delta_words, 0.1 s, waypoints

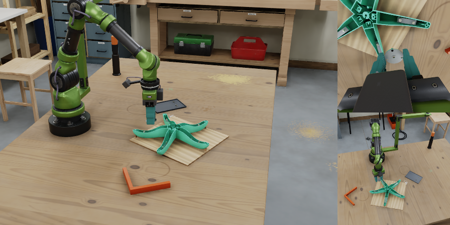R -70 692 1381, 0 100 0, -4 0 -100, 40. Camera 809, 0 44 90, 100 1 0

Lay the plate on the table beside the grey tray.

R right 14 away 28 ccw 9 close 5
